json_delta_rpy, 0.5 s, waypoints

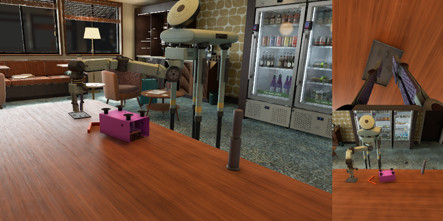R 866 -96 53, 0 -1 -100, 96 28 0, 26. Base. Camera 1398 1391 419, -61 -76 -24, -78 62 2

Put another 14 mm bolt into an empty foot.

{"arm": {"position": {"x": 0.1, "y": 0.3, "z": -15.4}, "rotation": {"roll": -0.1, "pitch": 0.0, "yaw": 6.8}, "grip": 0.09}, "base": {"forward": 0.1, "left": 0.3, "turn_left": 0.0}}
